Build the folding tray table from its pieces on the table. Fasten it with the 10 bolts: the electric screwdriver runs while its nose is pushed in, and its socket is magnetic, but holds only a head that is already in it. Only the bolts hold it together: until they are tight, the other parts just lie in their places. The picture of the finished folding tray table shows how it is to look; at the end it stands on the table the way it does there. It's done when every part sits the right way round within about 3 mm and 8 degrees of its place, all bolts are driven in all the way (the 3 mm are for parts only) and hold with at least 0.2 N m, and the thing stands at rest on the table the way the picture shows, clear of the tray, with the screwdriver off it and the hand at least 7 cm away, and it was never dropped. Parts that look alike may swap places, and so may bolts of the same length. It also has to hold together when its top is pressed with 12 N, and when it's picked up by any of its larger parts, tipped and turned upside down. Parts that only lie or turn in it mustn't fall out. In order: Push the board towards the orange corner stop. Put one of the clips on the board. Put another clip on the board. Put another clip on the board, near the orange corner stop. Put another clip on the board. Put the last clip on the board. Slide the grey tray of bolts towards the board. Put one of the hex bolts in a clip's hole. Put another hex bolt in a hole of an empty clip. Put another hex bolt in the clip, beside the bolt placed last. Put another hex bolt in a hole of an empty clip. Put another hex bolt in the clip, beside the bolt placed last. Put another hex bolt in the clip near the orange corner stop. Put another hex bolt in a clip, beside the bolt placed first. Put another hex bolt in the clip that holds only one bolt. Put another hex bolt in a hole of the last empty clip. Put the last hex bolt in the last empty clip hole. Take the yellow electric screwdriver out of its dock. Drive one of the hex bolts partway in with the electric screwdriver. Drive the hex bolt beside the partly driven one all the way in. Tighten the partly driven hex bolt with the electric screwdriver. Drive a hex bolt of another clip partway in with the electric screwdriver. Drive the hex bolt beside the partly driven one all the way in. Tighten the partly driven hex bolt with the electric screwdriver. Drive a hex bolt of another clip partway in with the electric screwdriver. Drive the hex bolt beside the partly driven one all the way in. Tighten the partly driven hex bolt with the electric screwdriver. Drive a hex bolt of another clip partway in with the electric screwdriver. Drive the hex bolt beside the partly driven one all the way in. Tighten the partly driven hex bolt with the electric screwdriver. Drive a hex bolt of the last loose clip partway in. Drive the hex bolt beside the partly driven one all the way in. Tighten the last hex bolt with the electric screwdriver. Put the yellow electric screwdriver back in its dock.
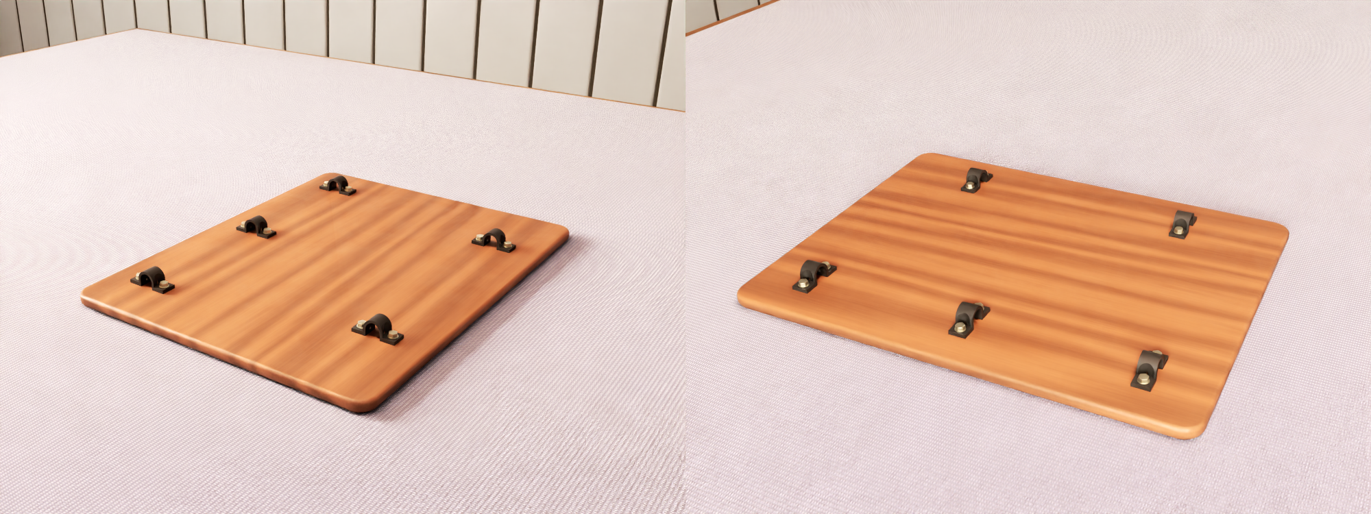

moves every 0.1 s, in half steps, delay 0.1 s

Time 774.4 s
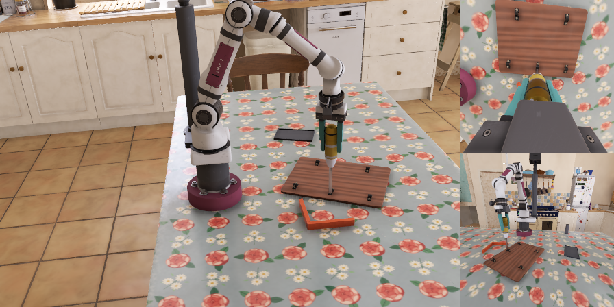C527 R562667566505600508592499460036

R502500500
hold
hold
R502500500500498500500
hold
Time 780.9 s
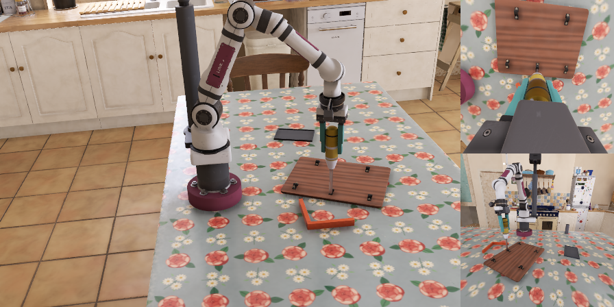C527 R563668566504600508592499461036

R500506500
hold
hold
hold
hold
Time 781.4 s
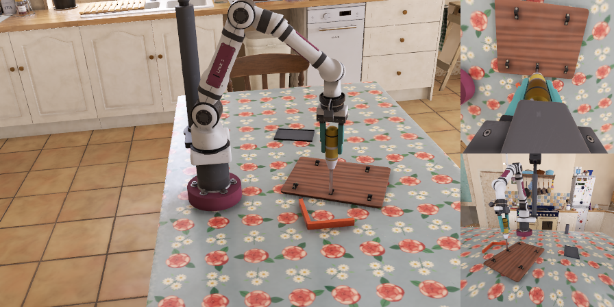C527 R563668566504600508592499461036

R500506500
hold
hold
hold
R500506500
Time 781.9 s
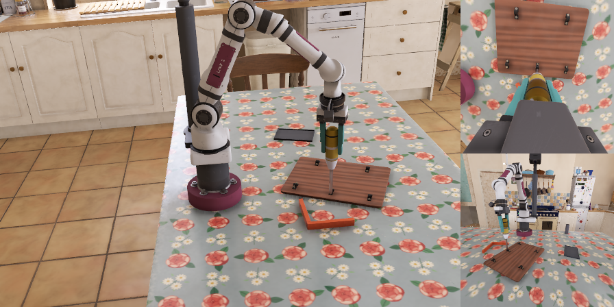C527 R563668566504600508592499461036

hold
hold
hold
hold
R500506500
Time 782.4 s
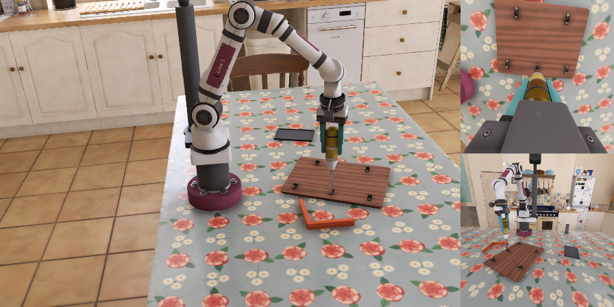C527 R563668566504600508592499461036

hold
hold
hold
hold
R500506500
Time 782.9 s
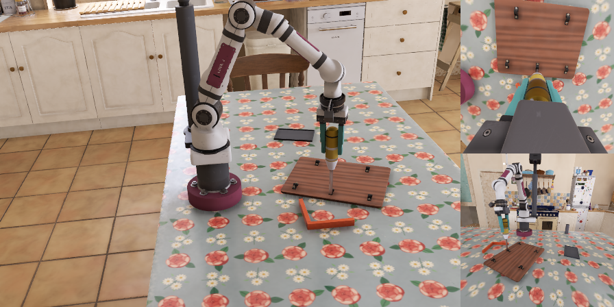C527 R563669566504600508592499461036

hold
hold
hold
hold
hold
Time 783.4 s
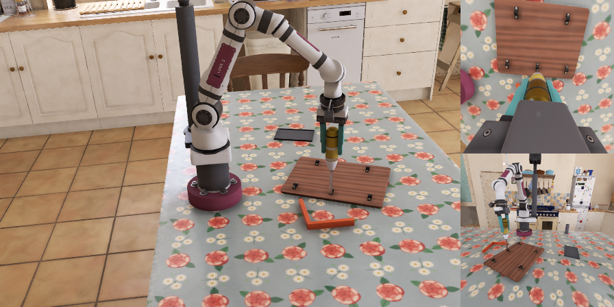C527 R563669566504600508592499461036

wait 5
R507500496500502502500
R517494494501502506500
R527498490504500511500
R532504487507500513500
R538508484507502515500
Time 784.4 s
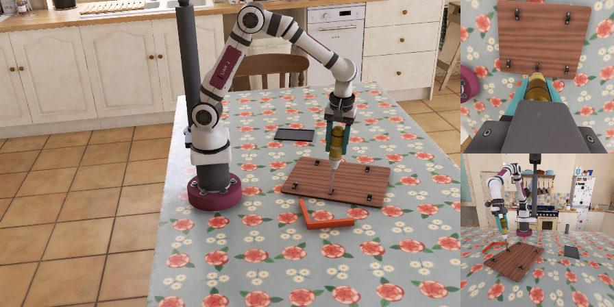C527 R567668564492599512591512461036

R540510484507502515500
R538512484509500514500
R534514485509500513500
R528514486506500511500
R524510487506500509500
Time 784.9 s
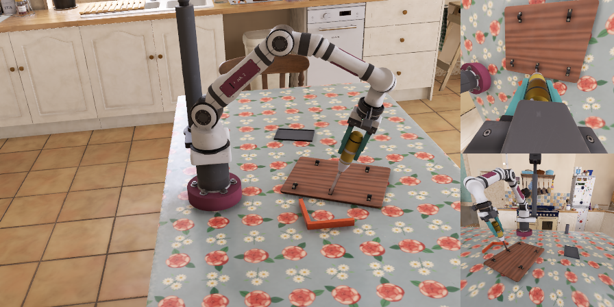C527 R574670561472594521586534463036

R518508490504500507500
R511504494501500504500
R504498497500500500500
R500492500
R498486500
